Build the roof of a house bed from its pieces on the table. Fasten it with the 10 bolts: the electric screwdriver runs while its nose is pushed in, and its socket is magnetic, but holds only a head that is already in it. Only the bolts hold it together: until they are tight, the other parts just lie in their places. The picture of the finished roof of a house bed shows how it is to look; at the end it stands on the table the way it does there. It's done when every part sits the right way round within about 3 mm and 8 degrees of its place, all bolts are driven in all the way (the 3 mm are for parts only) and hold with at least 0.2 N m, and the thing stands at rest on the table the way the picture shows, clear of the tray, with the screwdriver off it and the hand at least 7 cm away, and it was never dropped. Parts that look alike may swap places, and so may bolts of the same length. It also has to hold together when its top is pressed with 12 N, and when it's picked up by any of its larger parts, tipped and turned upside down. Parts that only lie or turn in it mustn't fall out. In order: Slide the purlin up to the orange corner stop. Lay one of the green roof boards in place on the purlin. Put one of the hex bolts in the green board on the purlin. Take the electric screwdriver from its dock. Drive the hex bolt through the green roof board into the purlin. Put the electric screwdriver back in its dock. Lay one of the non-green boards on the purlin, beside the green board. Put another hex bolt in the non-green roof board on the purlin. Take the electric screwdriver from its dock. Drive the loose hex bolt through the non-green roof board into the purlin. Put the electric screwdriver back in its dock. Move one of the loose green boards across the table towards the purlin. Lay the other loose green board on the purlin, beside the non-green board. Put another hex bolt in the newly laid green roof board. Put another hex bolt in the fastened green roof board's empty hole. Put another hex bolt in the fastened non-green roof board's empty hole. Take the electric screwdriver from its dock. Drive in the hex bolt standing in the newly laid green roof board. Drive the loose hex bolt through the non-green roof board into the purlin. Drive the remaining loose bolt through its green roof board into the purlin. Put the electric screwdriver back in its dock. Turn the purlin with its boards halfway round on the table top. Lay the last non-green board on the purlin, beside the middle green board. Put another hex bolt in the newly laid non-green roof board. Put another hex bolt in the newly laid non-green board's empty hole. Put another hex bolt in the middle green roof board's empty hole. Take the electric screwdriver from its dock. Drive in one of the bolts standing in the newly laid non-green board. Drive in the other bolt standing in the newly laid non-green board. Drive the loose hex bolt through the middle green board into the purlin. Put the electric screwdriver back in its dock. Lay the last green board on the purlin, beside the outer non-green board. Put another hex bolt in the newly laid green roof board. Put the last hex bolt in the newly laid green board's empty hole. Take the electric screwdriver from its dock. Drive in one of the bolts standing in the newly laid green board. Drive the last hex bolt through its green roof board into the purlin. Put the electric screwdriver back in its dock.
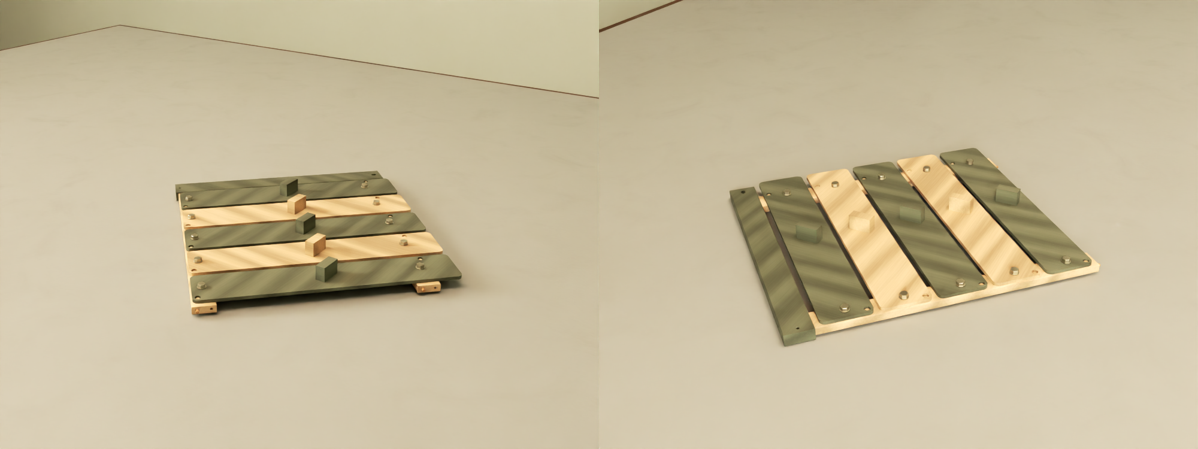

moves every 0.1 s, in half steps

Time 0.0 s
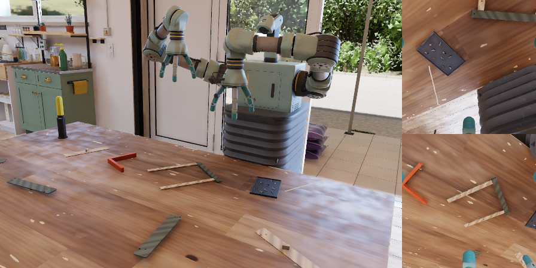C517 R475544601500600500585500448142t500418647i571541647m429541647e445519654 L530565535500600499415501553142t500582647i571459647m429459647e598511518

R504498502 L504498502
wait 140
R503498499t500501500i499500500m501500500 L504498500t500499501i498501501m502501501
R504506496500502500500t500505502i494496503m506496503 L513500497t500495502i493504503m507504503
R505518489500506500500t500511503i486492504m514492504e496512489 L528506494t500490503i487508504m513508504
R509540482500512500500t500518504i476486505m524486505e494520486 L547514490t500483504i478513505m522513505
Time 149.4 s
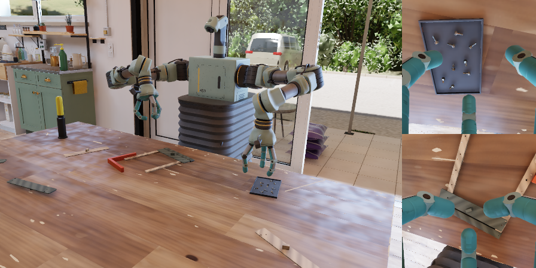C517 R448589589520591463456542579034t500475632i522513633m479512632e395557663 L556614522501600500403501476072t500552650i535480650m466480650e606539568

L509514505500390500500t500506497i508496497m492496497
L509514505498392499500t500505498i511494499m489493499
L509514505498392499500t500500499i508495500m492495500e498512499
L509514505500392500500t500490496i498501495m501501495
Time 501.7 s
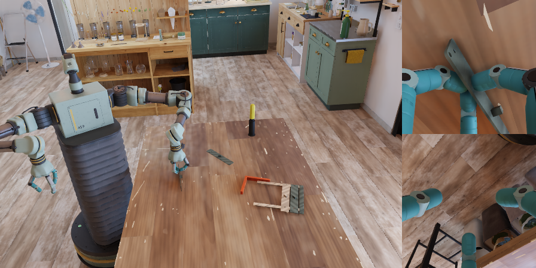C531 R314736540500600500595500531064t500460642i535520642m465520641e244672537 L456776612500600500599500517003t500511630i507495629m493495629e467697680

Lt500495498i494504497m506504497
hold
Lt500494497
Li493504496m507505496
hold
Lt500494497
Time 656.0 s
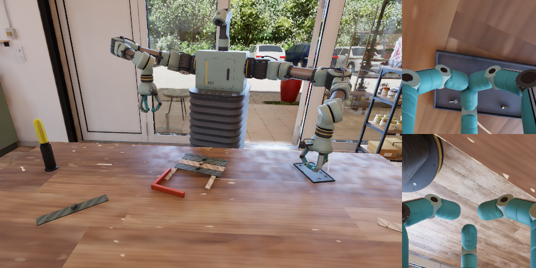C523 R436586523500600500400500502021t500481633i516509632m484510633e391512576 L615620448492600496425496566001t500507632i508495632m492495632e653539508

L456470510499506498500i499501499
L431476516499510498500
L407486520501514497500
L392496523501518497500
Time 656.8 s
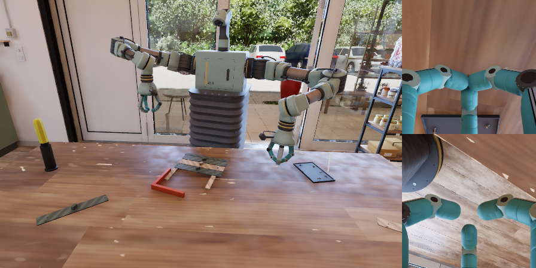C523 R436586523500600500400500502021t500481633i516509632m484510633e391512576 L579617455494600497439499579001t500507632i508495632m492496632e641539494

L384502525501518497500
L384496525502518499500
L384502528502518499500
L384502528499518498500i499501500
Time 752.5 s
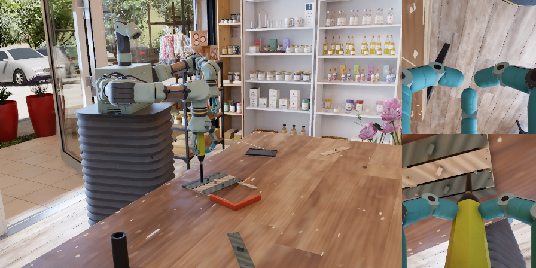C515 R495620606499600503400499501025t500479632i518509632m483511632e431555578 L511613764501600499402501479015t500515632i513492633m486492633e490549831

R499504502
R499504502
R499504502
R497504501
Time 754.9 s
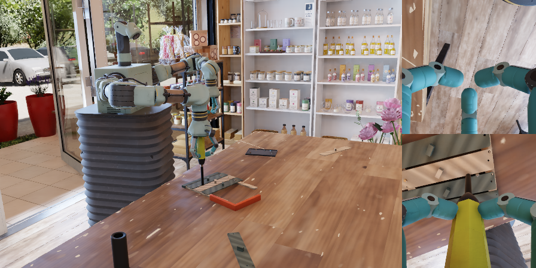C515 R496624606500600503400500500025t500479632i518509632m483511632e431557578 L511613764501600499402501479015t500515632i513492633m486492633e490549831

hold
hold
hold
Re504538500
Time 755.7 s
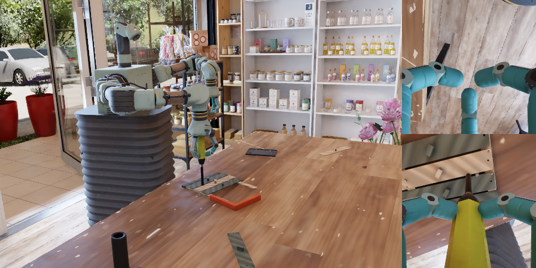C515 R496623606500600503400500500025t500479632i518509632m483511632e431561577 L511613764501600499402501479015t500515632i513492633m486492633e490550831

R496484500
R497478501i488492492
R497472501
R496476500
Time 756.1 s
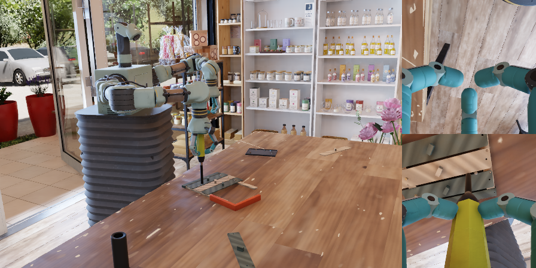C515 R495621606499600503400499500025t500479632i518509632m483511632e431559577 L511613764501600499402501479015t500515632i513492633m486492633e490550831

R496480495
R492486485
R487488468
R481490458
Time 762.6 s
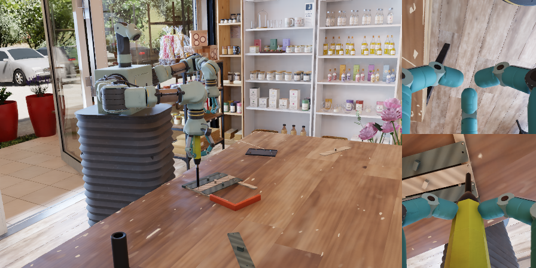C515 R492620595498600503400498501025t500479632i518509632m483511632e425559575 L511613764501600499402501479015t500515632i513492633m486492633e490550831

R499496502
R498498504
R495498504
hold
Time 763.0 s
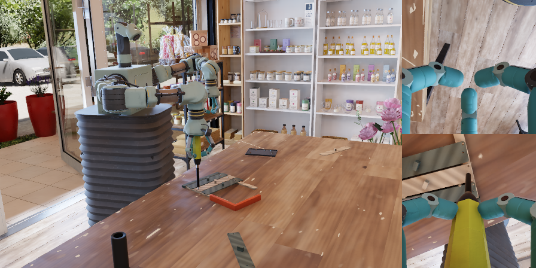C515 R492620595498600503400498501025t500479632i518509632m483511632e425559575 L511613764501600499402501479015t500515632i513492633m486492633e490550831

R495496502
R496498498
hold
R501498498
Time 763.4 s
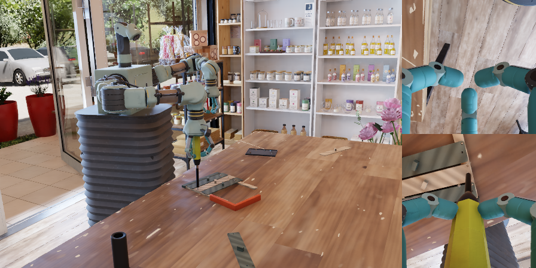C515 R491620595498600503400498501025t500479632i518509632m483511632e425559575 L511613764501600499402501479015t500515632i513492633m486492633e490550831

hold
R502498501
R500498504
R499498506
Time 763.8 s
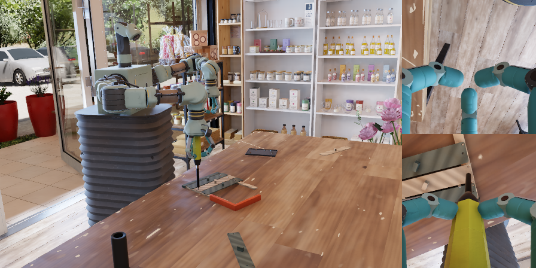C515 R492620595498600503400498501025t500479632i518509632m483511632e425559575 L511613764501600499402501479015t500515632i513492633m486492633e490550831

R497498505
R494496503
R493496501
R495496497
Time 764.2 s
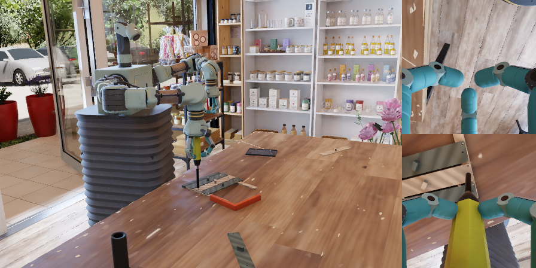C515 R492621596498600502400498501025t500479632i518509632m483511632e425559575 L511613764501600499402501479015t500515632i513492633m486492633e490550831

R497498496
R500498496
R500498500
R501498503
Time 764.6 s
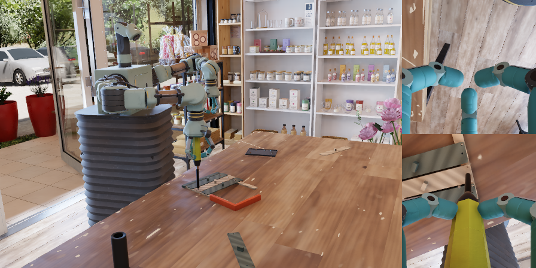C515 R492621595498600503400498501025t500479632i518509632m483511632e425560575 L511613764501600499402501479015t500515632i513492633m486492633e490550831

hold
R498496504
hold
hold
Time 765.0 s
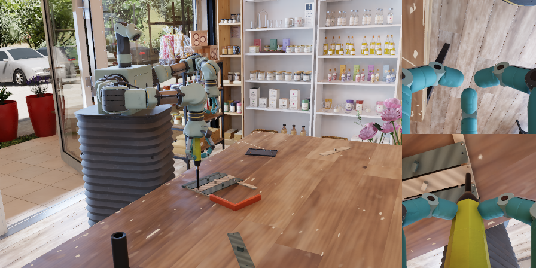C515 R492622595498600503400498501025t500479632i518509632m483511632e425560575 L511613764501600499402501479015t500515632i513492633m486492633e490550831

Re506522501
hold
R497498501
R499496502
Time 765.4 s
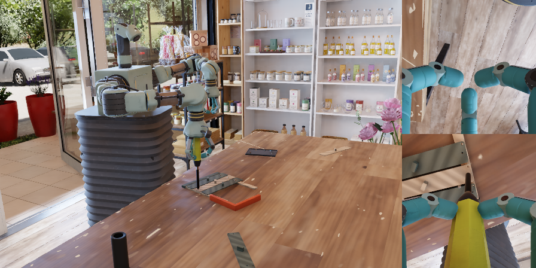C515 R492622595498600503400498501025t500479632i518509632m483511632e425563575 L511613764501600499402501479015t500515632i513492633m486492633e490550831

R499498502
hold
R497498501
R497498501
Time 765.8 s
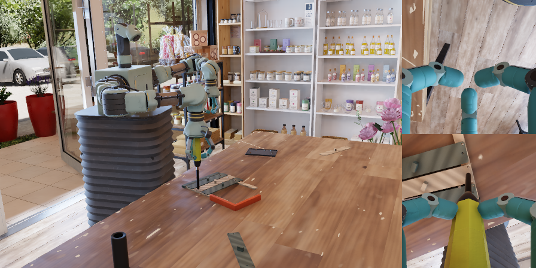C515 R492622595498600503400498501025t500479632i518509632m483511632e425563575 L511613764501600499402501479015t500515632i513492633m486492633e490550831

R497500501
hold
hold
hold
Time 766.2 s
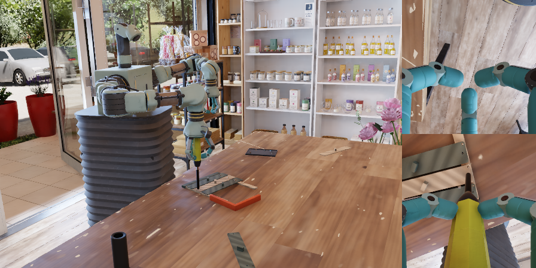C515 R492622595498600502400498501025t500479632i518509632m483511632e425563575 L511613764501600499402501479015t500515632i513492633m486492633e490550831

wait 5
Ri488492491
hold
hold
hold
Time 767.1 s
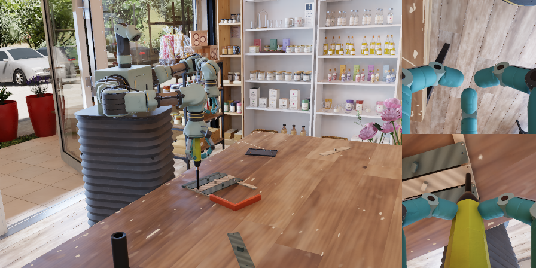C515 R492622595498600503400498501025t500479632i518509632m483511632e425563575 L511613764501600499402501479015t500515632i513492633m486492633e490550831

hold
hold
hold
hold
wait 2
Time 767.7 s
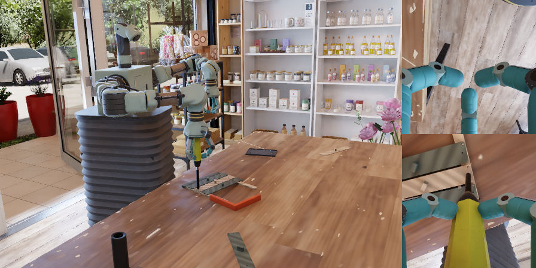C515 R492622595498600503400498501025t500479632i518509632m483511632e425563575 L511613764501600499402501479015t500515632i513492633m486492633e490550831

hold
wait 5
Rm511492492
hold
hold
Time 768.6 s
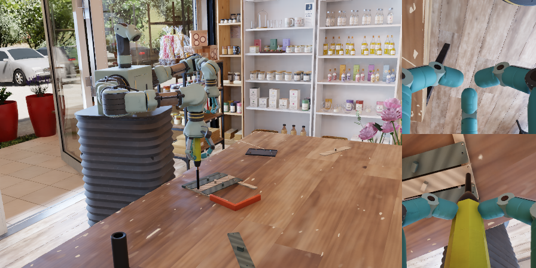C515 R492622595498600502400498501025t500479632i518509632m483511632e425563575 L511613764501600499402501479015t500515632i513492633m486492633e490550831

hold
hold
hold
hold
hold
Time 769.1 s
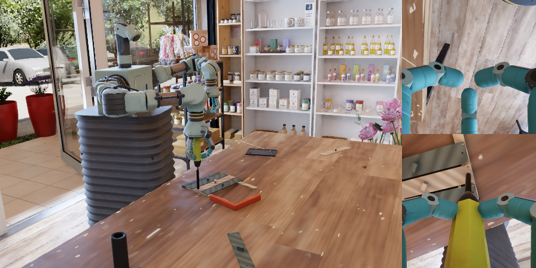C515 R492622595498600502400498501025t500479632i518509632m483511632e425563575 L511613764501600499402501479015t500515632i513492633m486492633e490550831

hold
hold
hold
hold
hold
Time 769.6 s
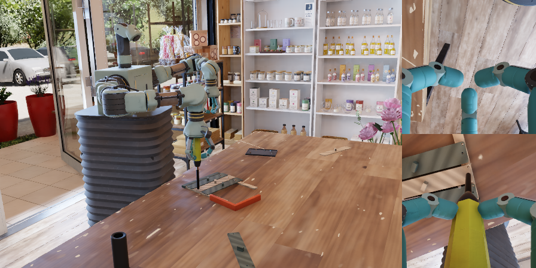C515 R492622595498600502400498501025t500479632i518509632m483511632e425563575 L511613764501600499402501479015t500515632i513492633m486492633e490550831

hold
hold
hold
hold
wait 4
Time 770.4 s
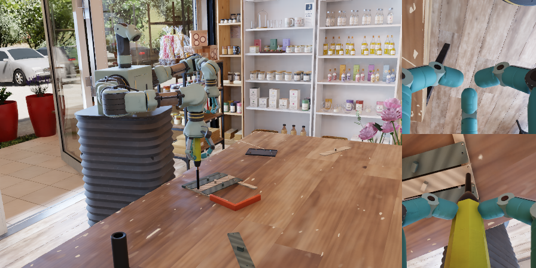C515 R492622595498600502400498501025t500479632i518509632m483511632e425563575 L511613764501600499402501479015t500515632i513492633m486492633e490550831

hold
hold
hold
hold
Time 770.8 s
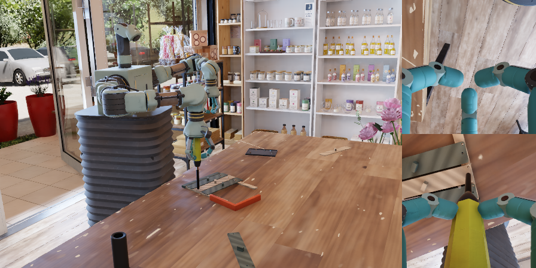C515 R492622595498600502400498501025t500479632i518509632m483511632e425563575 L511613764501600499402501479015t500515632i513492633m486492633e490550831

hold
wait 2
R497502501t500512493i486491490m512491491
R497506501t500512492m513491490
R497512501
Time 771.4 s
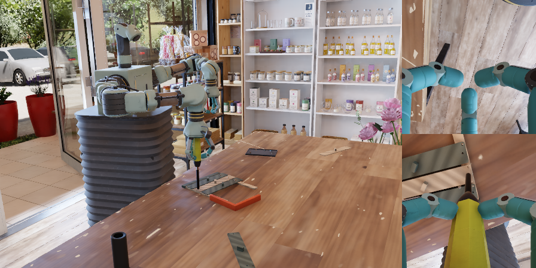C515 R492622595498600502400498501025t500479632i518509632m483511632e425563575 L511613764501600499402501479015t500515632i513492633m486492633e490550831

R497516501
R499518502i486490489
R500518500
R498524499t500513492i485489489m514490490
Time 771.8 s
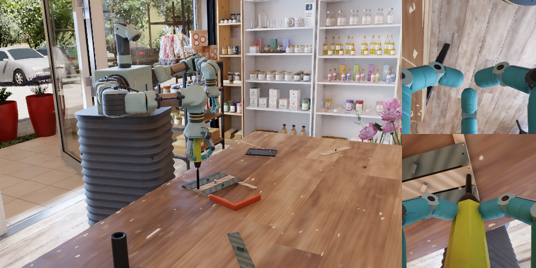C515 R492623595499600502400499501025t500479631i518509631m483511631e425563575 L511613764501600499402501479015t500515632i513492633m486492633e490550831

R497528501t500514492i483489488m515489489
R496530500i482490487m518488487
Ri481490486m519488486
hold
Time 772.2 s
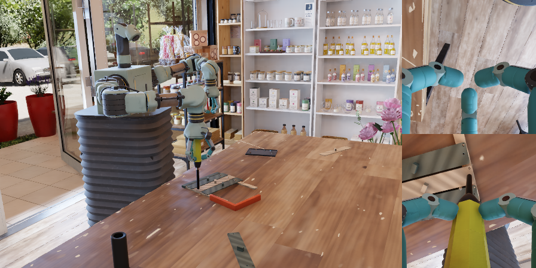C515 R492623596499600502400499501025t500479631i518510631m482511631e425564575 L511613764501600499402501479015t500515632i513492633m486492633e490550831

hold
Rt500514492
hold
hold
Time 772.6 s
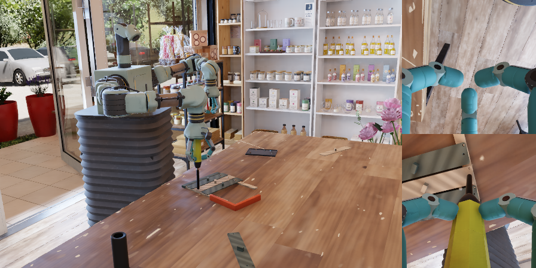C515 R492624596499600502400499501025t500479631i518510631m482512631e426564575 L511613764501600499402501479015t500515632i513492633m486492633e490550831

R494530499
R495532497
R495532497
hold
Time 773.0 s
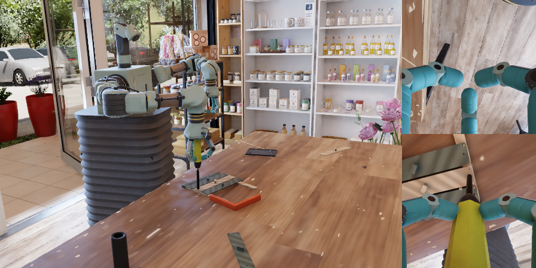C515 R492624596499600502400499501025t500479631i518510631m482512631e426564575 L511613764501600499402501479015t500515632i513492633m486492633e490550831

hold
hold
hold
hold
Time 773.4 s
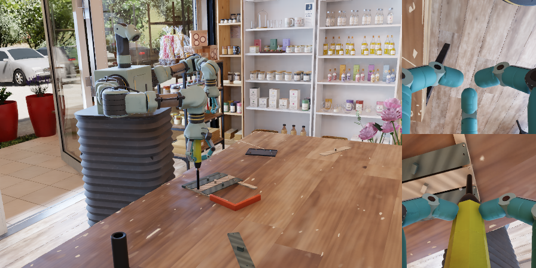C515 R492624596499600502400499501025t500479631i518510631m482512631e426564575 L511613764501600499402501479015t500515632i513492633m486492633e490550831

R494532499
R495534497
hold
hold
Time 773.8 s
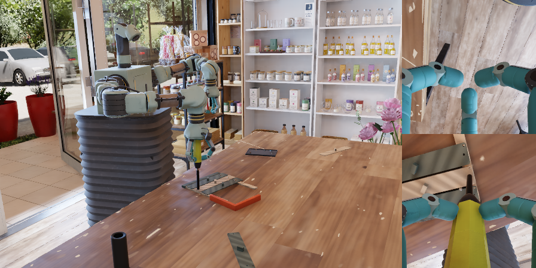C515 R492624596499600502400499501025t500480631i518510631m482512631e426564575 L511613764501600499402501479015t500515632i513492633m486492633e490550831

hold
hold
hold
hold
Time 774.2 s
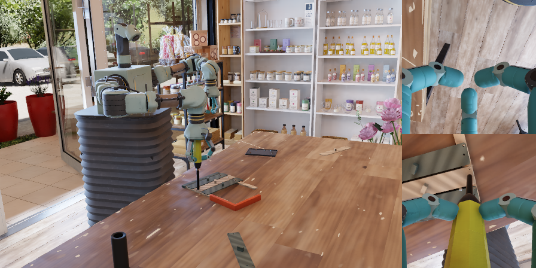C515 R492624596499600502400499501025t500480631i518510631m482512631e426564575 L511613764501600499402501479015t500515632i513492633m486492633e490550831

hold
hold
R495534497
hold
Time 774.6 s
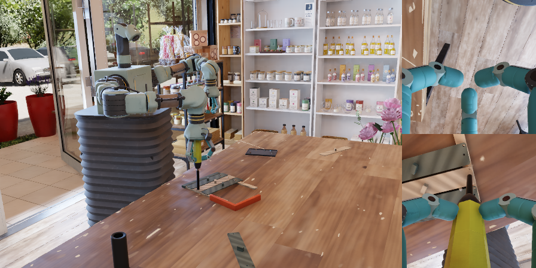C515 R492624596499600502400499501025t500480631i518510631m482512631e426564575 L511613764501600499402501479015t500515632i513492633m486492633e490550831

hold
hold
hold
hold
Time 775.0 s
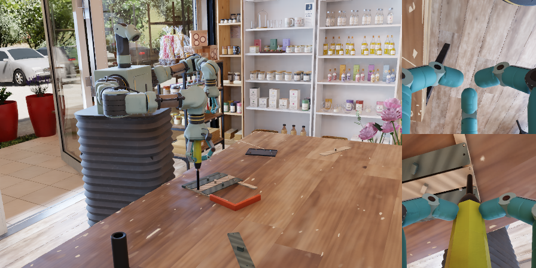C515 R492624596499600502400499501025t500479631i519508631m485514631e426564575 L511613764501600499402501479015t500515632i513492633m486492633e490550831

hold
R493532496
R492534498
hold
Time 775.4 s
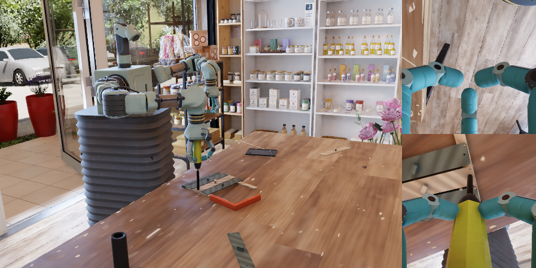C515 R492624596499600502400499501025t500480631i519508631m484514631e425564575 L511613764501600499402501479015t500515632i513492633m486492633e490550831

hold
R493534496
hold
hold
hold
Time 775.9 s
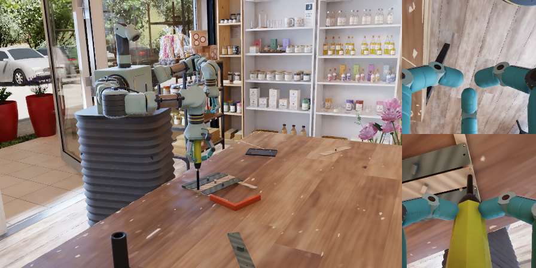C515 R492624596499600502400499501025t500480631i519508631m484514631e425564575 L511613764501600499402501479015t500515632i513492633m486492633e490550831

hold
hold
hold
hold
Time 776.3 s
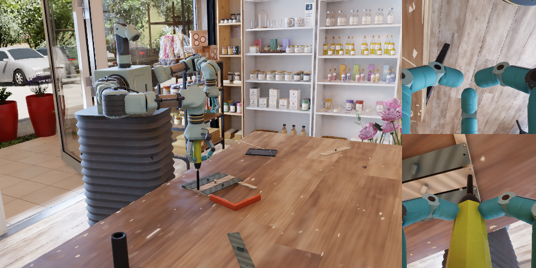C515 R492624596499600502400499501025t500480631i519508631m484514631e425564575 L511613764501600499402501479015t500515632i513492633m486492633e490550831

hold
hold
hold
hold
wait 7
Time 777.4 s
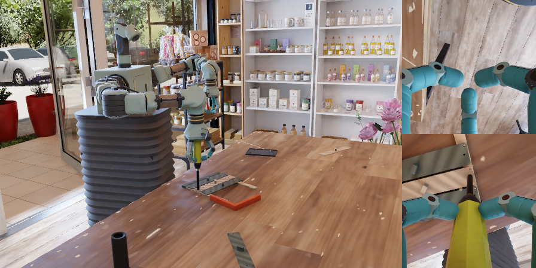C515 R492624596499600502400499501025t500480631i519508631m484514631e425564575 L511613764501600499402501479015t500515632i513492633m486492633e490550831

hold
hold
hold
hold
